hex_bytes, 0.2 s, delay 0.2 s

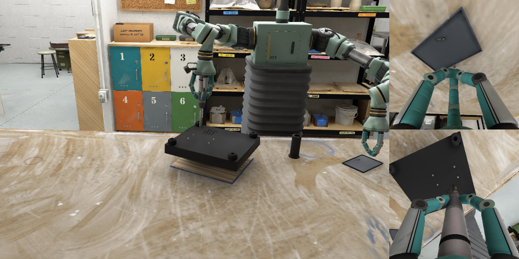R 34 368 1266, -6 100 -3, -19 2 98, 24, tips 0 -19 146, 17 10 146, -19 10 147. L 741 578 1191, -3 97 -25, 88 15 46, 0, tips 0 4 145, 4 -2 145, -5 -4 147. Base. Camera 641, 0 38 93, 100 -1 0

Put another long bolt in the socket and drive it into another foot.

5987BB7DB89978B7EFD3980080080080080080080080080085479A7937E18E86EFA87800800800800800800800800800800800800
